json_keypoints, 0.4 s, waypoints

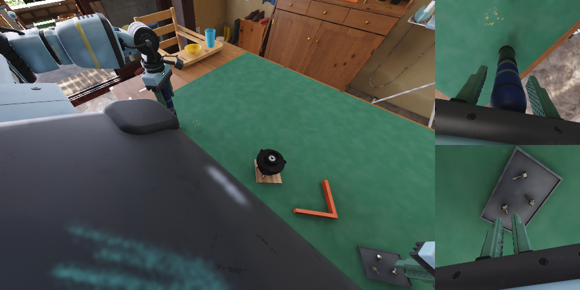R 488 -335 38, 0 1 -100, 21 98 1, 14. L 367 546 173, 4 -6 -100, -86 -51 0, 60. Head 45 55. Camera 152 51 570, 41 41 -82, 71 -71 0
{"right": {"points": [488.2, -335.9, 157.6, 484.4, -351.9, 37.5, 491.6, -318.3, 37.8]}, "left": {"points": [362.6, 553.1, 292.7, 332.4, 525.8, 173.0, 401.3, 566.2, 173.0]}, "head": [0.784, 0.959]}

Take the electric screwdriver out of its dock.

{"right": {"points": [488.5, -336.0, 157.6, 484.6, -352.1, 37.4, 491.9, -318.1, 37.7]}, "left": {"points": [362.6, 553.1, 290.7, 349.6, 535.9, 171.0, 384.1, 556.1, 171.0]}}
